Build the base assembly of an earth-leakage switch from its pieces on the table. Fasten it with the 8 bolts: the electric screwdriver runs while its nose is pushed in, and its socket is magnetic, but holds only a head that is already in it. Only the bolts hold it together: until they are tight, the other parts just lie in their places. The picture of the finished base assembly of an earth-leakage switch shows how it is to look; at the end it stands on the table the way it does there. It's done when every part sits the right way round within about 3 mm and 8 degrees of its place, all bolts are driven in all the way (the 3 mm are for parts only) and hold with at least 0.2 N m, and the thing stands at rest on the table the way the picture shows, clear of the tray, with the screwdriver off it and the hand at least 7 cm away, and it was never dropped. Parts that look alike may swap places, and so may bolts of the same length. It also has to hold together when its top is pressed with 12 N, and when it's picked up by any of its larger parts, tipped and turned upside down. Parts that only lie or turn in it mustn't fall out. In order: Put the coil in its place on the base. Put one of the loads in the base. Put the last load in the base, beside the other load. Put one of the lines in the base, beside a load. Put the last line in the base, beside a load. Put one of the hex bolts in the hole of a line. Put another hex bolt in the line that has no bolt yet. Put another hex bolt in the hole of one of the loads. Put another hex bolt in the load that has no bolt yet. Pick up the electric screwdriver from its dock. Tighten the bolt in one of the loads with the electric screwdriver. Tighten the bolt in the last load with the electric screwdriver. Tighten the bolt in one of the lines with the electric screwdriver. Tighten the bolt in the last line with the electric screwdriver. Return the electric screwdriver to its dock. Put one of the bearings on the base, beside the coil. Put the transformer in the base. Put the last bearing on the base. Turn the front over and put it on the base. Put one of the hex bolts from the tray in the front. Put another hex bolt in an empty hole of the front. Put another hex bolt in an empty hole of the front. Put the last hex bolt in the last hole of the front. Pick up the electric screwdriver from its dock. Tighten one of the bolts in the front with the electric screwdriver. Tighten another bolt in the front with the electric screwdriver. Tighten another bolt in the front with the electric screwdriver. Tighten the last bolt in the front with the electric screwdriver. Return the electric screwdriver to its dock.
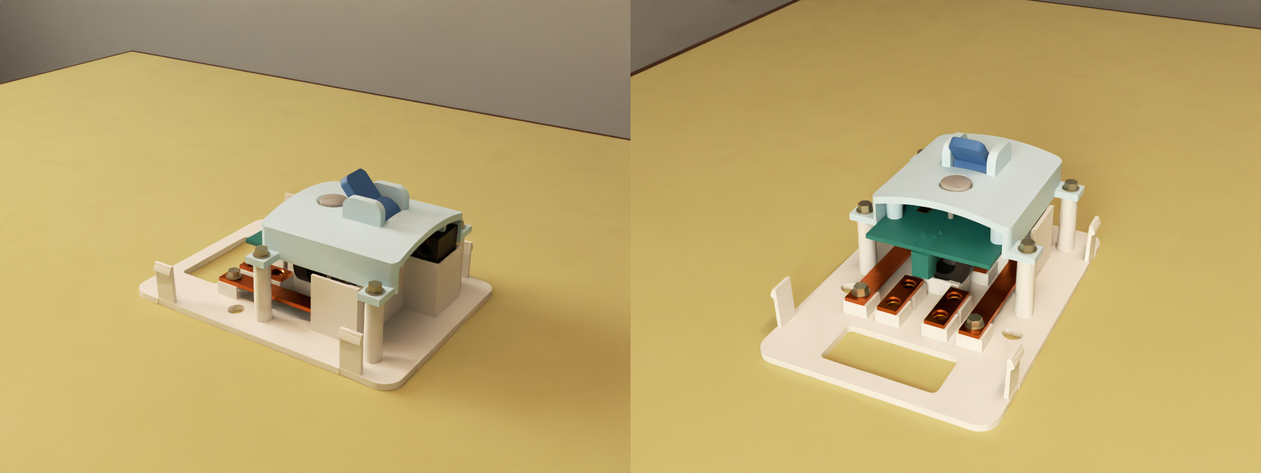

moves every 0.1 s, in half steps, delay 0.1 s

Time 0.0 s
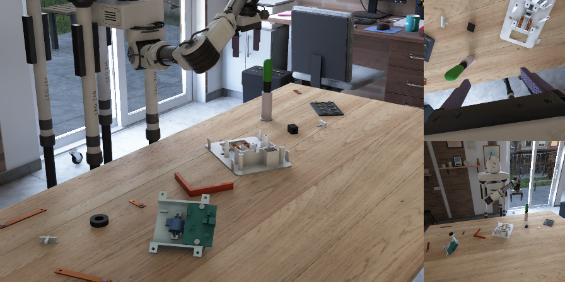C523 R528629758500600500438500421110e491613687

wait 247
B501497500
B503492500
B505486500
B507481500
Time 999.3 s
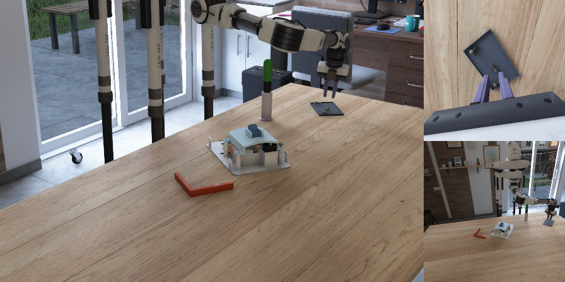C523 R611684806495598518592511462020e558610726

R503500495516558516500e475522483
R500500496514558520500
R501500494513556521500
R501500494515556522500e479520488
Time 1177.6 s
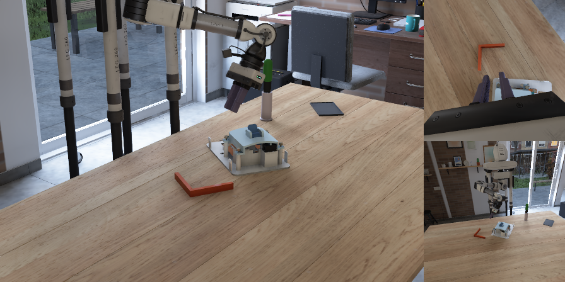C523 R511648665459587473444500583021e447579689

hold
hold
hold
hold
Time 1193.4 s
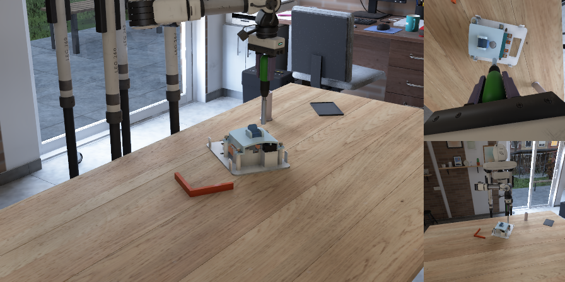C523 R540635702500600500433500574034e450583688

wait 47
R502500504
R506502506
R506504506
R506504506
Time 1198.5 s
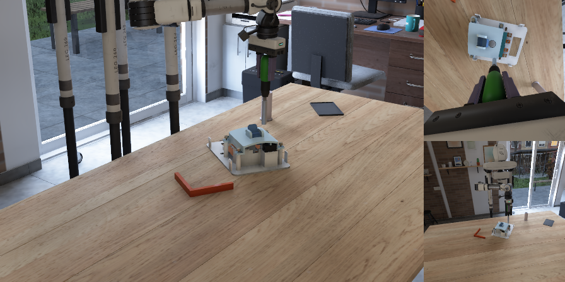C523 R541636703500600500433500574034e452583688

R508502507
R508502507
R506504506
R504506505
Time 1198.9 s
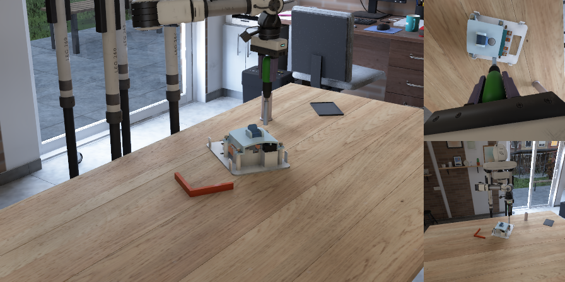C523 R542637704500600500433500574034e453583688

R503506502
R502508501
R500508500
R500508500
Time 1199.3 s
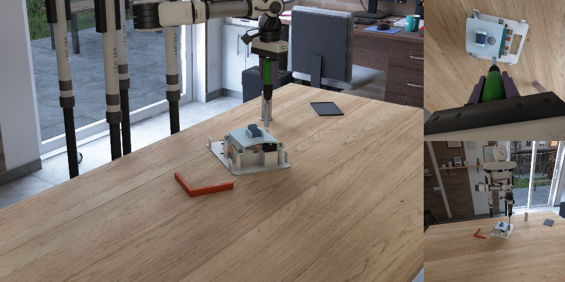C523 R542639704500600500433500574034e454585687

R499508502
R499508502
R500508500498500499500
R500506500
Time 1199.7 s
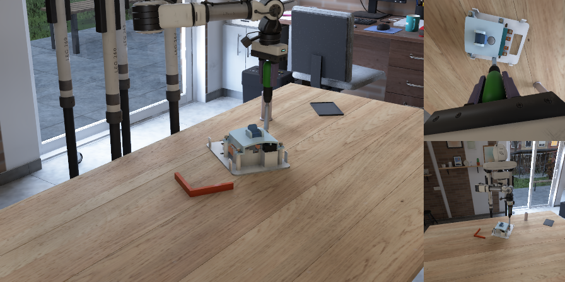C523 R542641705500600500433500574034e454585687

R500504500
R500504500
R500506500
R500508500
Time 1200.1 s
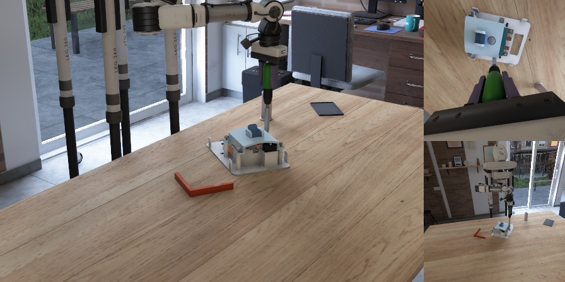C523 R542642705501600500433500574034e454586687

hold
R501506498
hold
hold
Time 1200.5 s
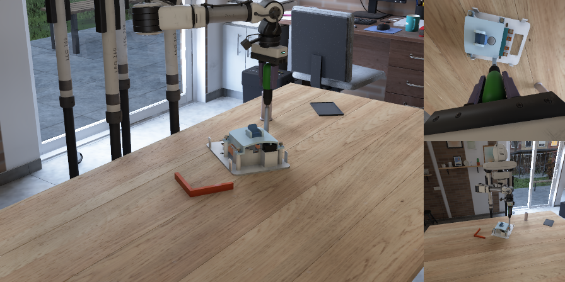C523 R542643705500600500433500574034e454587687

hold
hold
hold
hold
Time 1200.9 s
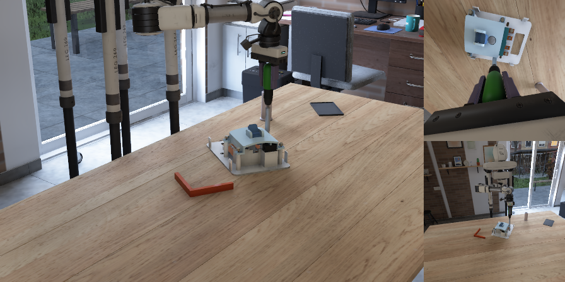C523 R543643705501600499433501574034e453587687

R498500499
R498496499
R497494501
hold
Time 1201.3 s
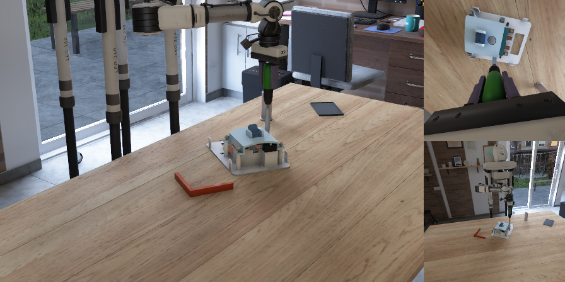C523 R543642704501600500433501574034e453587687

R500498500
R501504498
R501508498
R498512499e500500500
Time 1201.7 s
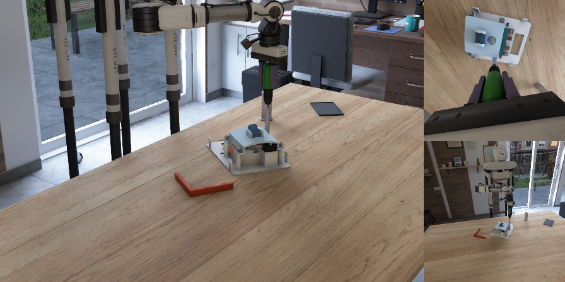C523 R543643704501600500433501574034e453587687

R498512499
R500510500
hold
R499508502
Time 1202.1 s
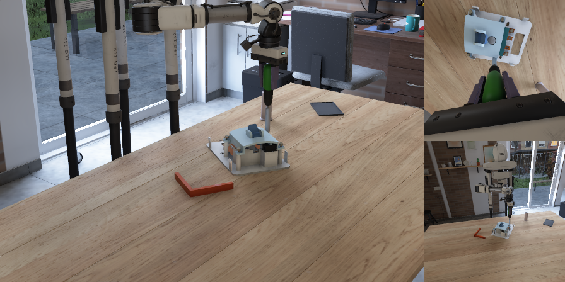C523 R543643704501600500433501574034e454587687

hold
hold
R497508501
R496508500
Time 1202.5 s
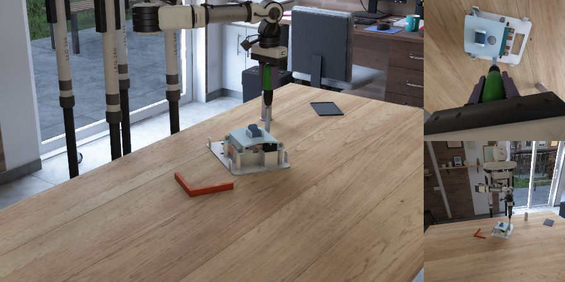C523 R543643705501600499433501574034e453586687

R497508498
hold
hold
R500508500
hold
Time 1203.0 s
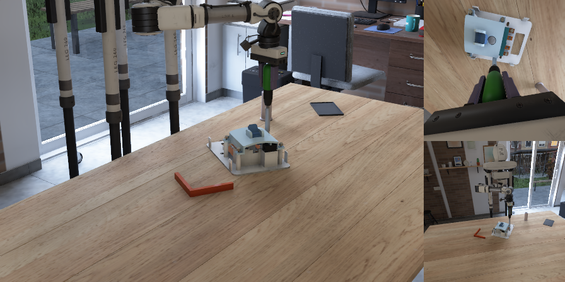C523 R543643704502600500433502574034e453587687

hold
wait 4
R498504499
R498496499
R498488499
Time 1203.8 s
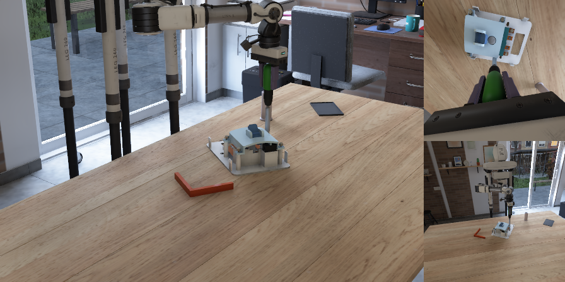C523 R543643704501600500433501574034e453587687

R497480501
R497472498
R492470493
R488474489
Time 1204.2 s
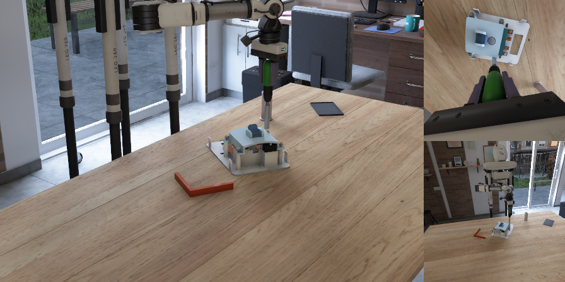C523 R542639704500600500433501574034e453584687

R486482488
R489490491e487490502
hold
hold
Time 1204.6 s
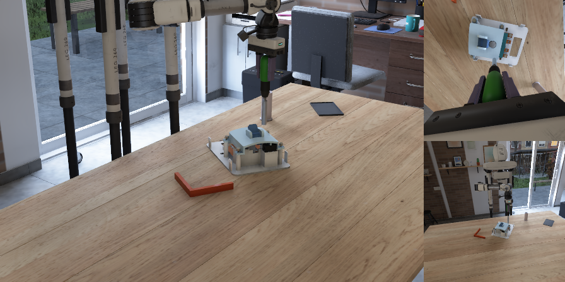C523 R540636702501600500433501574034e450583688

hold
hold
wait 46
R505500499
R515500497
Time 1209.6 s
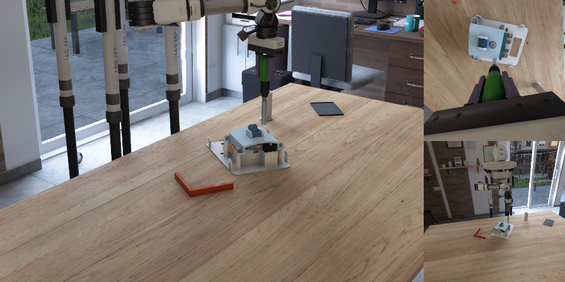C523 R540636702501600500433501574034e450583688

R524502498
R531504499
R526506499
R519510499501502498500
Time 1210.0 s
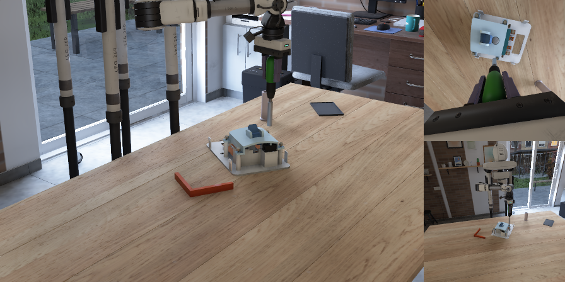C523 R546637701500600500433500574034e456583687

R509514501
R504518500500500500500
R502518501
R500516500
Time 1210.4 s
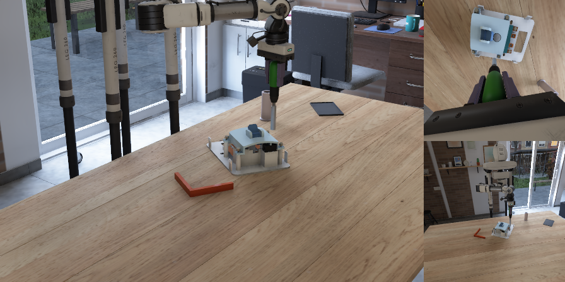C523 R547640701501600500433500574034e457585687

R497512501
R495506501
R493500505
R493498505
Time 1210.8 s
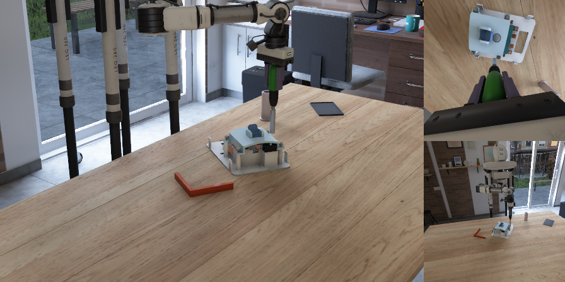C523 R546643702501600500433500574034e457587687

R495498504e495494501
R495498504
hold
R497496501
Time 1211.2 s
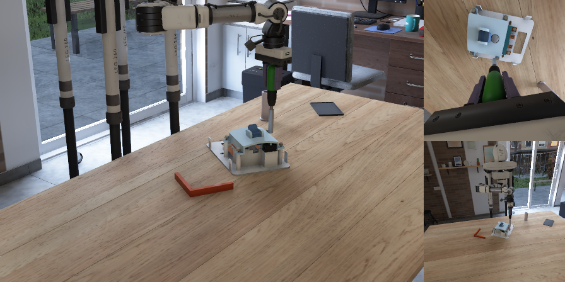C523 R545643703501600500433501574034e456586687

R498494499
R501488498
R503484499
R503482499
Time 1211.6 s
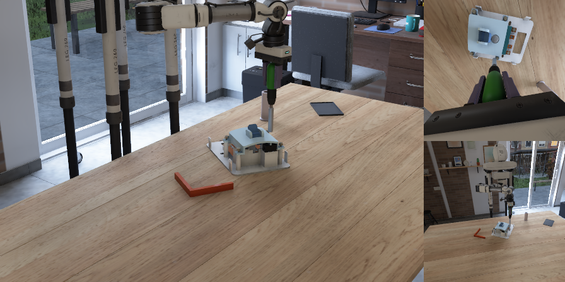C523 R545641702501600500433500574034e456585687

R499478497
R494474499
R485478498
R478486499
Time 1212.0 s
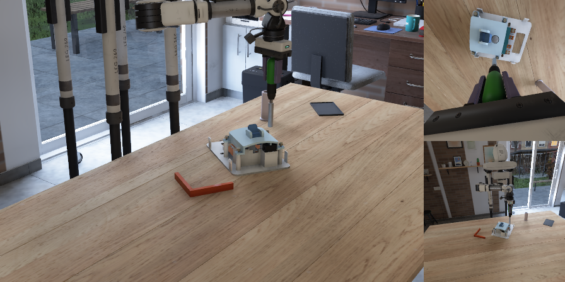C523 R544637702501600500433500574034e455584687

R475494499
R479496500
R487496499e486492501
hold
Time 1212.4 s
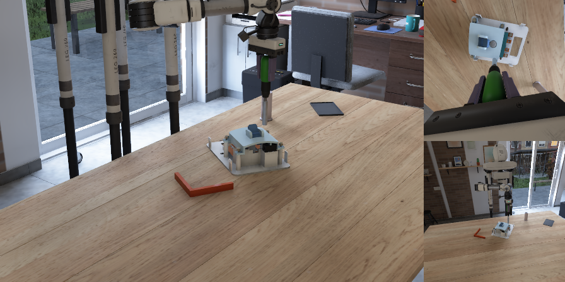C523 R540636702501600500433500574034e450583688

hold
hold
R500498500
hold
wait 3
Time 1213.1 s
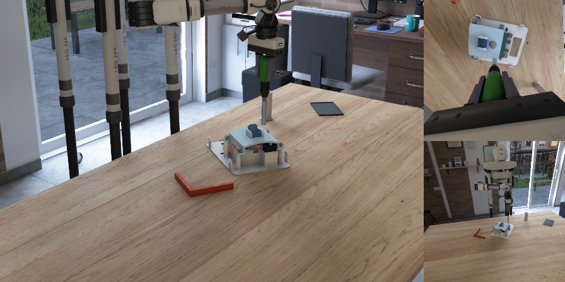C523 R540636702501600500433500574034e450583688

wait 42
R502500501
R504500505
R508502507
R508502507
R508502507
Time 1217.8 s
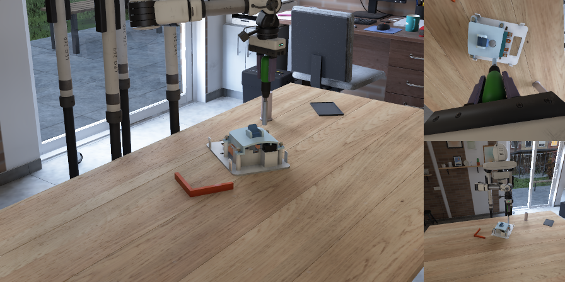C523 R541637703501600500433500574034e452583688

R508502507
R508504507
R507506504
R503506502
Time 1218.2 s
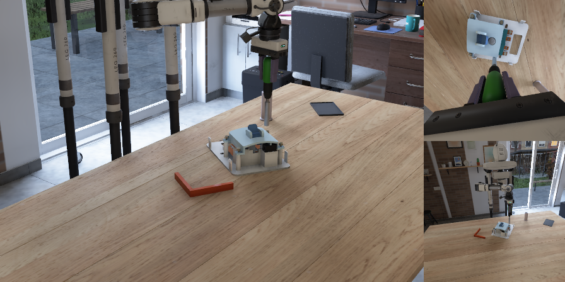C523 R542638704501600500433500574034e453583687

R502508501
R499510502
R500510500
R500508500
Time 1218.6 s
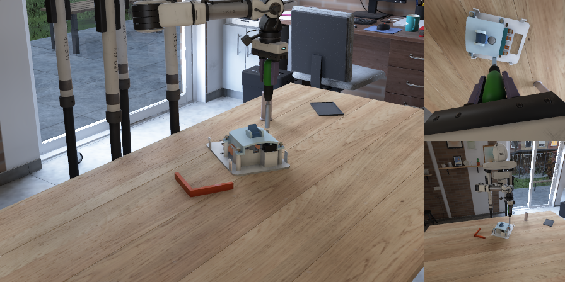C523 R543640704501600500433500574034e454585687

R500508500
R500506500
R500504500
R500502500500488500500
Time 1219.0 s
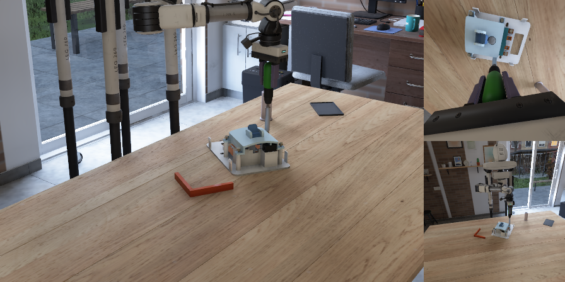C523 R543642704501600500433500574034e454586687

R500500500500472500500
R500498500500464500500e500500500
R502498501500462500500
R502498501500462500500
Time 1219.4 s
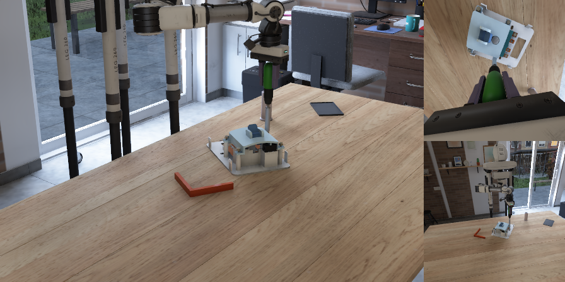C523 R543642704501600500417500556034e454587687

R500498500500464500500
R500498500500464500500
R500498500500464500500e500500500
R500498500500464500500
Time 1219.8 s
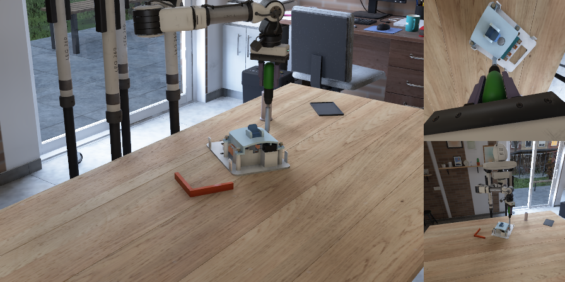C523 R543642704500600500406500535034e454588687

R500498500500462500500
R500500500500462500500
R500500500500464500500
R502498501500464500500e500500500
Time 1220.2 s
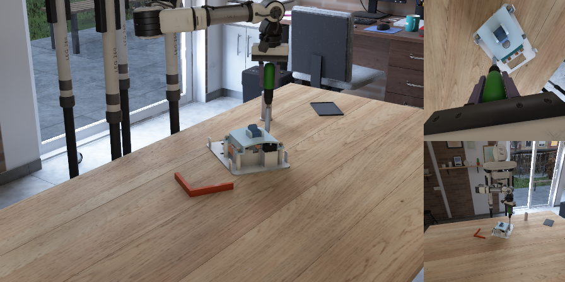C523 R543642704500600501400500504034e454589687

R502498501500464500500
R500498500500464500500
R500498500500466500500
R500498500500488500500
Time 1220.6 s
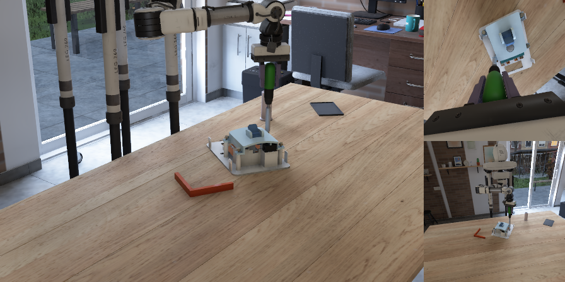C523 R543642704500600501403500477034e455590687

R500498500500516500500e497494501
R498498499500534500500
R498498499500538500500
R497498501500538500500
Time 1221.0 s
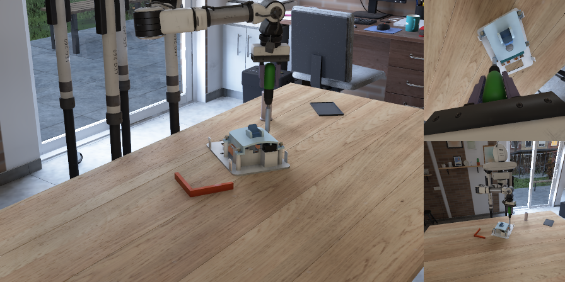C523 R543642704500600500400500493034e455589687

R499500502500536500500
R499498502500536500500e497492501
R500498500500538500500
R498498499500538500500
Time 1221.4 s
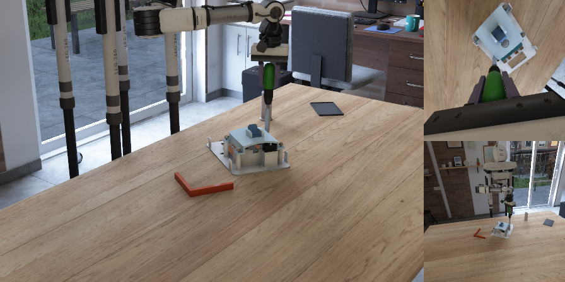C523 R543642704500600500402500520034e454589687

R497498501500536500500
R497500501500536500500
R500500500500536500500e498490499
R500498500500536500500
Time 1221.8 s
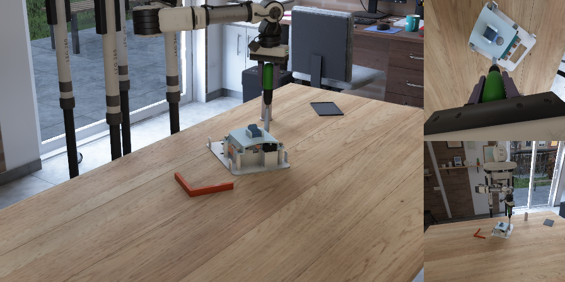C523 R543643704500600501411500547034e454588687

R500498500498536499500
R499498502498538499500
R498496499500536500500
R498498499500524500500
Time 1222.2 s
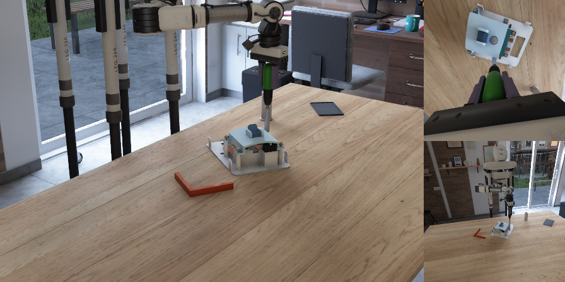C523 R543643705501600500428500569034e454587687

hold
R500502500
R500504500
R500504500
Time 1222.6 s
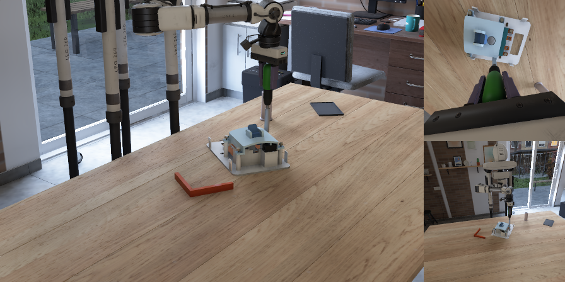C523 R542643704501600500433500574034e453587687

hold
hold
hold
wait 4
R500504500
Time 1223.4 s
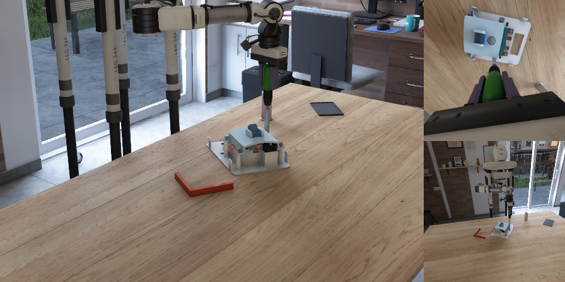C523 R542643705501600500433500574034e453587687

R498508499
R500510500
hold
hold
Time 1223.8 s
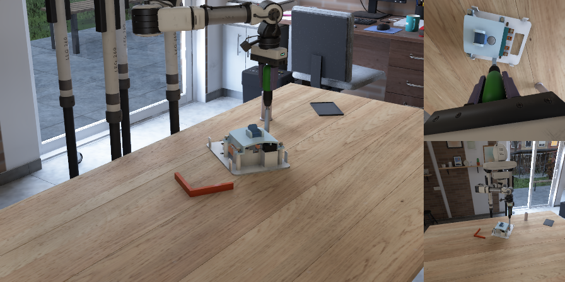C523 R543644705501600500433501574034e453588687

hold
R498508499
hold
hold
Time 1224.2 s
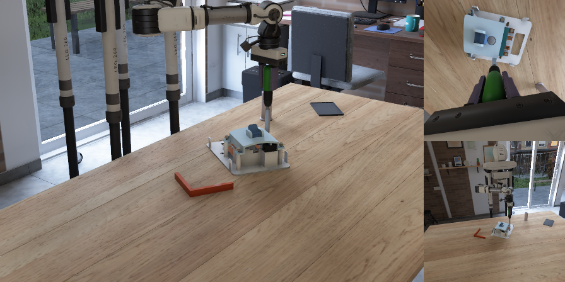C523 R543644704501600500433501574034e453588687

hold
R500508500
hold
hold
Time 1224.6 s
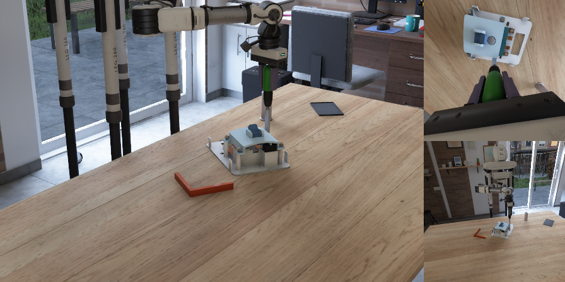C523 R543644704501600500433501574034e453588687

R498510499
hold
hold
hold
